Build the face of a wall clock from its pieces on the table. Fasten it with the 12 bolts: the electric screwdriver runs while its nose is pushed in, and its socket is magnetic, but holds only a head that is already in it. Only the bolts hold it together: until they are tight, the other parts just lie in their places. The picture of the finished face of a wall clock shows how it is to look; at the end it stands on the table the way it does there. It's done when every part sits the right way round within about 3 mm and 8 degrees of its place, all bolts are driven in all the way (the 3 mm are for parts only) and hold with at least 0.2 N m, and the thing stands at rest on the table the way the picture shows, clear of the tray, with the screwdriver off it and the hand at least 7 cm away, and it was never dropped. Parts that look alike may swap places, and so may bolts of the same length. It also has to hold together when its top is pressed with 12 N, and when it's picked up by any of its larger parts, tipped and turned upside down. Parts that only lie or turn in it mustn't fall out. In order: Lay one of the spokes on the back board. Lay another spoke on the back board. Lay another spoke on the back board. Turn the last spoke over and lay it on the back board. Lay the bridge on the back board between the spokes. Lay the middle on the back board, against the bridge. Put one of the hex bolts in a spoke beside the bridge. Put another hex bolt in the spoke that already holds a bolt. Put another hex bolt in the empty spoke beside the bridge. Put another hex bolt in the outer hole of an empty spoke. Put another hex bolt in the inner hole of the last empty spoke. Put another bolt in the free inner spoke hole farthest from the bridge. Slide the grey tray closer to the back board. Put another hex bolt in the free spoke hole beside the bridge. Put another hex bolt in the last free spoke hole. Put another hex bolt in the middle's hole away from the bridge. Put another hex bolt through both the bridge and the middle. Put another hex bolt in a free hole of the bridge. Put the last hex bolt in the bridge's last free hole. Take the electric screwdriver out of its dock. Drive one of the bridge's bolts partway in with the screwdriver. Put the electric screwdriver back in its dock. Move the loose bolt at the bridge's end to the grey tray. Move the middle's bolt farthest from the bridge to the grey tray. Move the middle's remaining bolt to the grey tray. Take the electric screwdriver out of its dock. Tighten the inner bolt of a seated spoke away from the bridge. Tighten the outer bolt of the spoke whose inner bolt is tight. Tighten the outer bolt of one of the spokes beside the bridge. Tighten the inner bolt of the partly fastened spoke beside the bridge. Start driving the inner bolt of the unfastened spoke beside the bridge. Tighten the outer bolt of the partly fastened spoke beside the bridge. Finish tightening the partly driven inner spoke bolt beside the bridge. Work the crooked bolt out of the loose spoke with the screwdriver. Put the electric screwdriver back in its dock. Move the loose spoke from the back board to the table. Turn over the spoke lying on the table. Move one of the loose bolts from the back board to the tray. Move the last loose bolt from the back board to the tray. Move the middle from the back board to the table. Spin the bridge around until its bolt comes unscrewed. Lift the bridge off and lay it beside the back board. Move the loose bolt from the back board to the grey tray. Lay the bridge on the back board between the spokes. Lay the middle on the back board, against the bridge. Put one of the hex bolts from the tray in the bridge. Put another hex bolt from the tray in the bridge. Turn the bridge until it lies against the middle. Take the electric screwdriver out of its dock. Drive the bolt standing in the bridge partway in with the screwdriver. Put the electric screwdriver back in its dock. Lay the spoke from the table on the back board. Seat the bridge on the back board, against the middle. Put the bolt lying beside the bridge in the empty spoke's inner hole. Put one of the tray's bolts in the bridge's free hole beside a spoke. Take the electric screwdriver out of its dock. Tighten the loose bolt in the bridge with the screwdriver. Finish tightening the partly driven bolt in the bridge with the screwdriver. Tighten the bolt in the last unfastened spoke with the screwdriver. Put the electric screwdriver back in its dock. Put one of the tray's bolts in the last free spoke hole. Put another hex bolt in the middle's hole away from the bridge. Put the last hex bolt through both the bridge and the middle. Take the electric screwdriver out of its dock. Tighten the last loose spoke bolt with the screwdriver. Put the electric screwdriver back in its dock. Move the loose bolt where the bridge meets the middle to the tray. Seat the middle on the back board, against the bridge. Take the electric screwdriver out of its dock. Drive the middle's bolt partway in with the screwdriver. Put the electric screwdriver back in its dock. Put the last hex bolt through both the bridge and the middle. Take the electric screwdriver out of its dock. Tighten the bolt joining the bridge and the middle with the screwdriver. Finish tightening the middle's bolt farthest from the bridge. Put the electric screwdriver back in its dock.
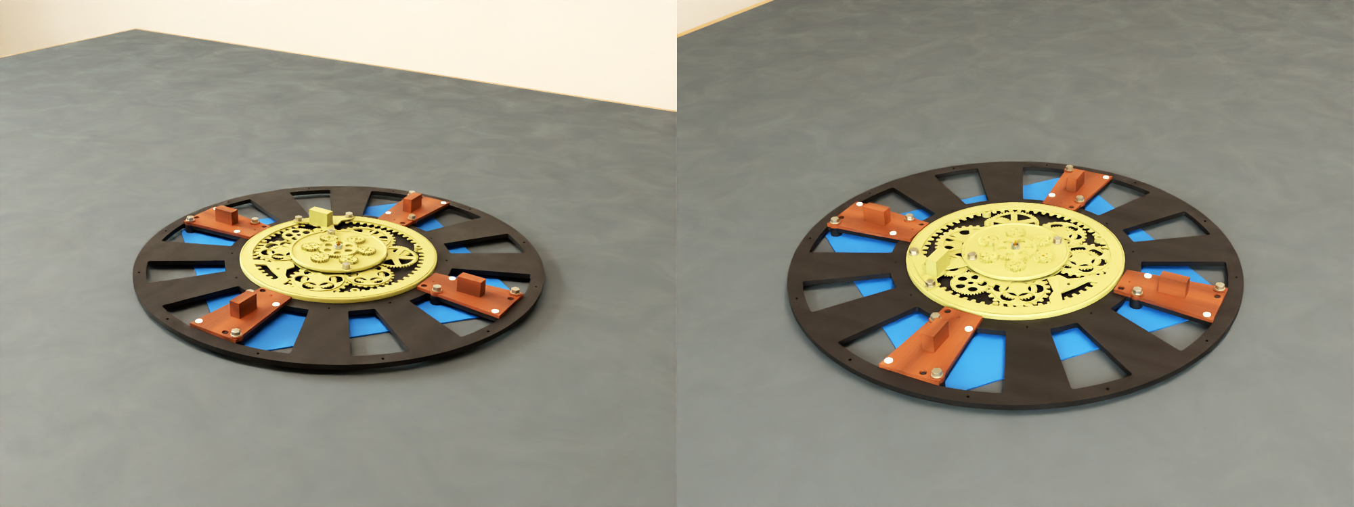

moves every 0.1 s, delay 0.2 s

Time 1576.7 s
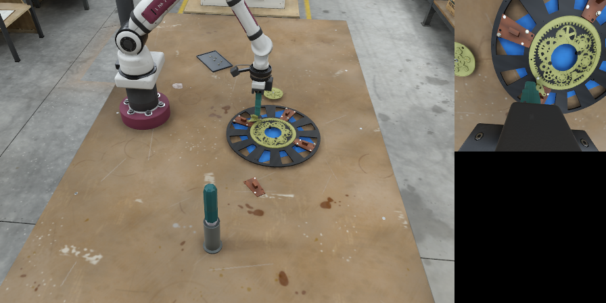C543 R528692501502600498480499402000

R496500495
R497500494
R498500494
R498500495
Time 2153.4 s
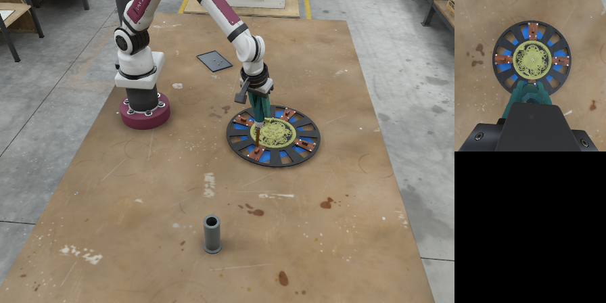C543 R529663466520594527582499442028

hold
hold
hold
R500503500
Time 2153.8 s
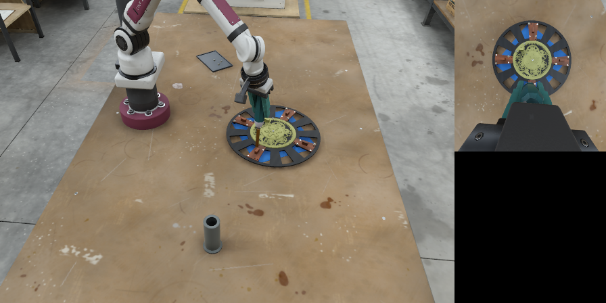C543 R529663466520594527582499442028

hold
R500503500
hold
R500503501
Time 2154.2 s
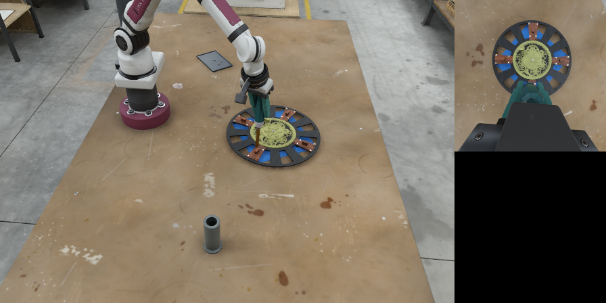C543 R529663466520594527582500442028

hold
R500503500
hold
R500503500
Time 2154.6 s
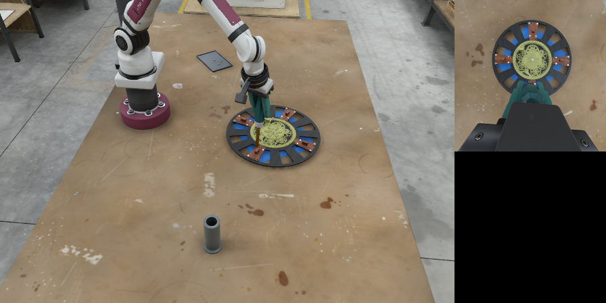C543 R529663466519594526582499442028

hold
hold
R500503500
R500504500
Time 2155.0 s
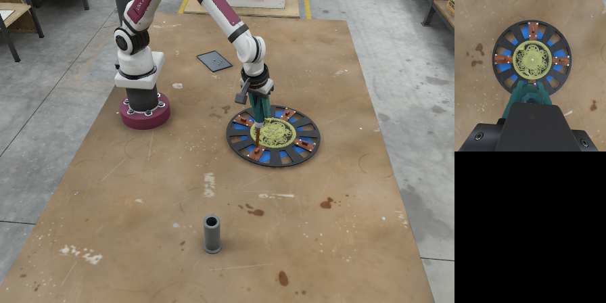C543 R529663466519594527582500442028

hold
hold
hold
hold
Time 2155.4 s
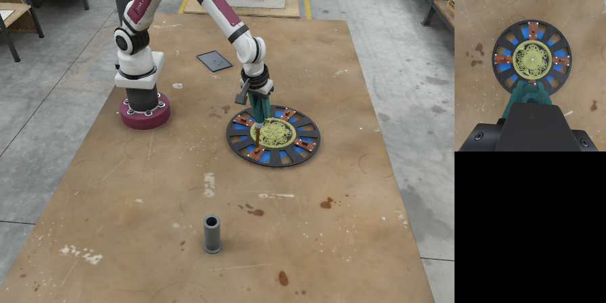C543 R529664466519594527582500442028

hold
hold
hold
hold
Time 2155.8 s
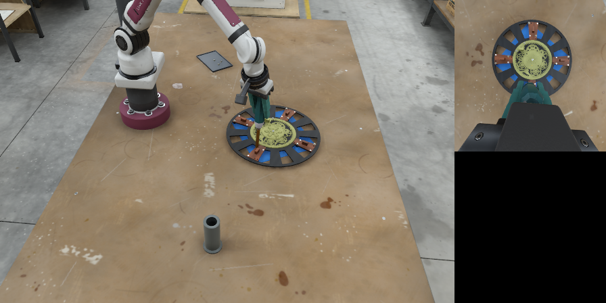C543 R529664466519594527582500442028

hold
hold
hold
hold
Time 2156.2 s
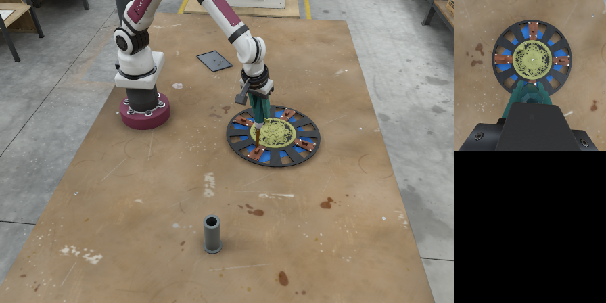C543 R529664466519594527582500442028

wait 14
R500503499501500500500
R501501494506500501500
R503499489511500503500
R506500484514499505500
R508504482516500507500
R509505481517501507500
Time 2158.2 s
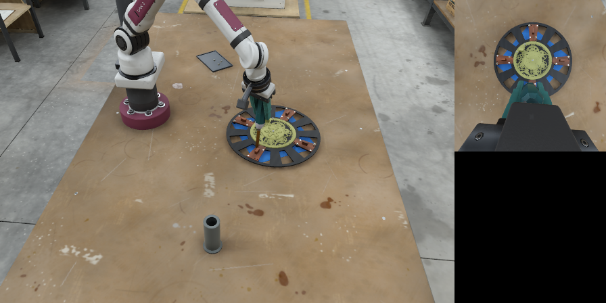C543 R529663463517592535582507443028

R508505482516501507500
R507505485513501506500
R505505488510501504500
R503501492506501502500
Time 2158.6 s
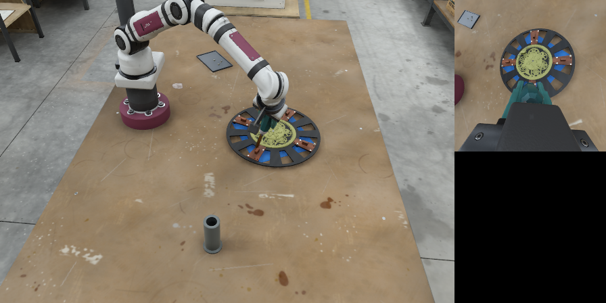C543 R533664456507582556580529448028

R502498496
R500491501496500499500
R498486502493501497500
R495486496493504499500
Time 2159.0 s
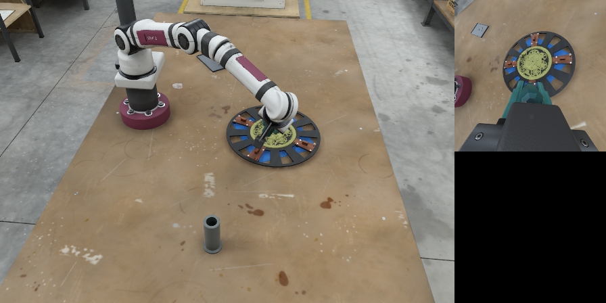C543 R535665452504577564578538450028

R492486486495509502500
R487482472494516504500
R483478462492522505500
R481475457491526506500
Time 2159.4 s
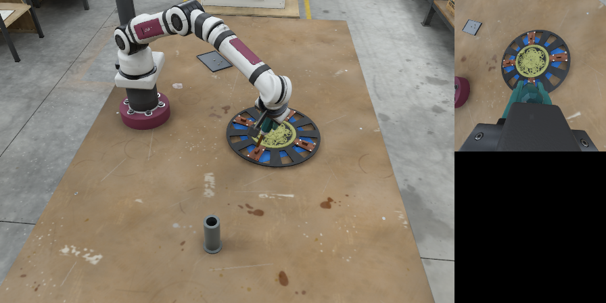C543 R533660450509582556575532442028

R479475455491527506500
R478476453491527505500
R477478452491528504500
R476480451491528504500
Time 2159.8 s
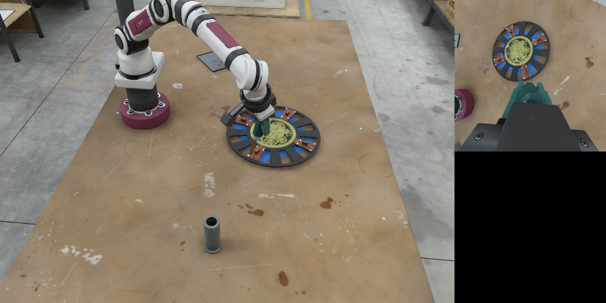C543 R525650433520589541548527416028

R475481450491528503500
R475484449491528502500
R474487448491528502500
R473489448491528501500
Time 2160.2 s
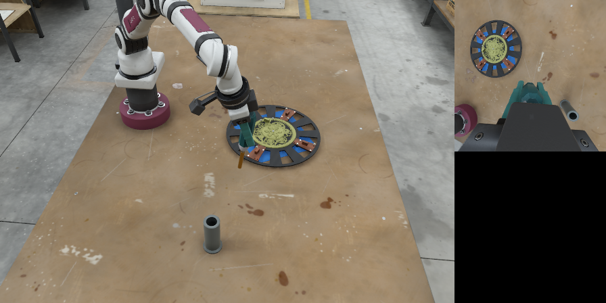C543 R515642412527594519509517402028

R472491448491528500500
R472494449492527499500
R474497452493525499500
R480497463494519499500
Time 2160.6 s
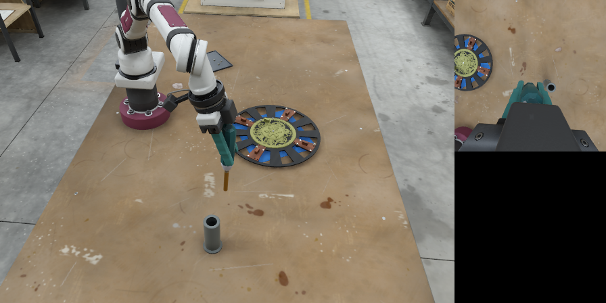C543 R504637391530595496470506405028

R488498476496512499500
R494499488
R498499496499502500500
hold
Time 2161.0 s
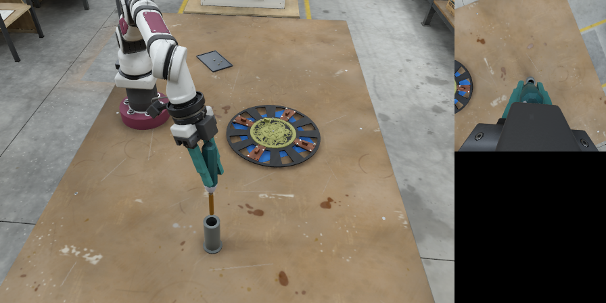C543 R496636376528594481445500417028

hold
hold
hold
hold
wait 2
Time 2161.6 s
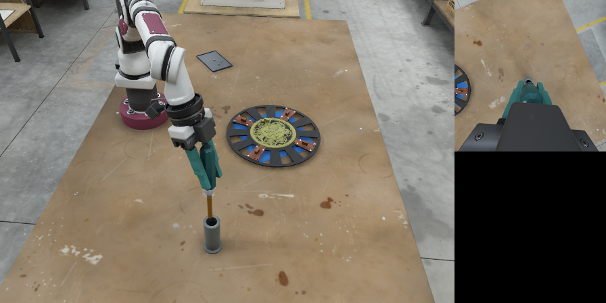C543 R495636374528594480443499418028

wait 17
R500502500
R501511500
R501522500
R500534501
R500542501
R501543501
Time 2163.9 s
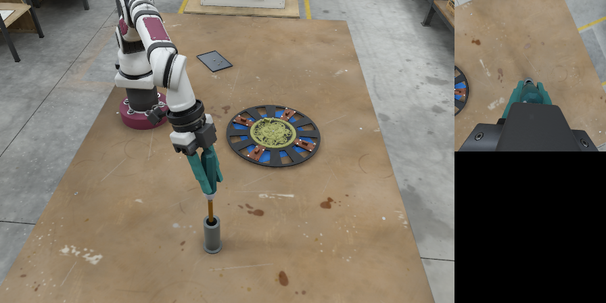C543 R496641374528594480443499418028

R500538501
R500527501
R500519500
R500511500
